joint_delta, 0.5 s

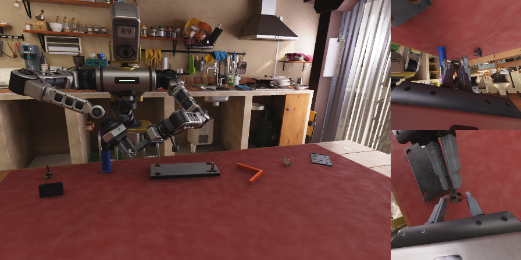R joints 94 36 -115 114 -111 33 23, 425 -10 889, 25 55 -80, 91 -42 -1, 46. L joints 51 23 -46 80 99 -89 87, 440 19 916, -33 -72 -62, 74 -60 30, 12. Torso joints 400. Base. Camera 1375 -46 1274, -91 30 -29, 30 95 3

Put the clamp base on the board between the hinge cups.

R571587504570591543421500 L502503497509492501496488
